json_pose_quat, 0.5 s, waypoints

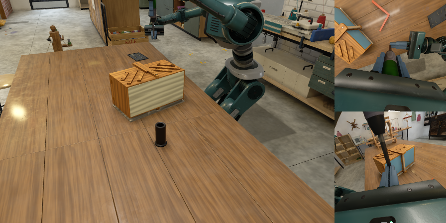R 431 -70 999, 9 99 -13, 100 -9 0, 2. L 433 -60 1125, 0 0 -100, -34 -94 0, 31. Base. Camera 505 1301 1373, -9 -84 -53, -99 11 0
{"right": {"position": [0.431, -0.070, 0.999], "rotation": [0.444, -0.557, -0.507, -0.486], "gripper": 0.002}, "left": {"position": [0.433, -0.060, 1.125], "rotation": [0.001, -0.985, 0.172, -0.001], "gripper": 0.031}, "base": [0.000, 0.000, 0.000]}

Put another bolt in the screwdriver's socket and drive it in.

{"right": {"position": [0.430, -0.069, 0.995], "rotation": [0.444, -0.557, -0.507, -0.485], "gripper": 0.012}, "left": {"position": [0.433, -0.060, 1.134], "gripper": 0.001}}
